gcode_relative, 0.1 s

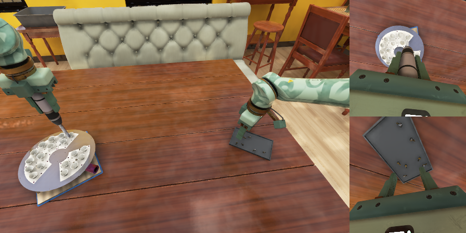R 550 -333 795, 4 3 -100, -59 81 0, 56. L 603 314 953, 0 0 -100, 1 -100 0, 32. Base. Head -8 46. Camera 177 -11 1302, 69 -10 -72, -14 -99 0

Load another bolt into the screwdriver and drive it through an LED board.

T1 G91 G1 X0.3 Y0.3 Z-3.3
T2 G91 G1 X0.0 Y0.0 Z0.0 A0.0 B0.0 C0.0 S22.4
